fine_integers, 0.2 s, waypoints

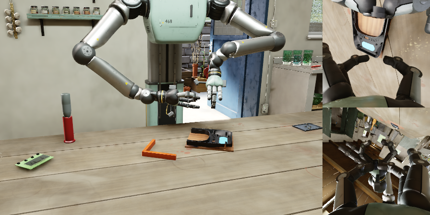R 337 20 924, 42 91 0, -79 36 -50, 5, tips 0 -13 129, 23 78 145, 0 10 131, -23 78 145. L 385 82 887, 45 -22 -87, -78 37 -50, 30, tips 0 25 129, 23 -103 129, 0 -23 131, -23 -103 129. Base. Camera 1482 -482 1211, -93 27 -26, 28 96 0
33652,2045,92368,-11754,10712,4821,548,0,-1329,12938,2303,7775,14522,0,989,13103,-2303,7776,14526,38525,8230,88691,-15006,23592,-6396,2995,0,2462,12893,2303,-10250,12904,0,-2303,13102,-2303,-10292,12893,0,0,0

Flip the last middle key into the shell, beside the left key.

34009,2882,92329,-11781,10742,4813,0,0,-716,12579,2303,7823,14497,0,-105,12456,-2303,7770,14530,38247,7802,88677,-14994,23602,-6365,2983,0,2491,12900,2303,-10223,12920,0,-2311,13094,-2303,-10291,12903,1,0,0
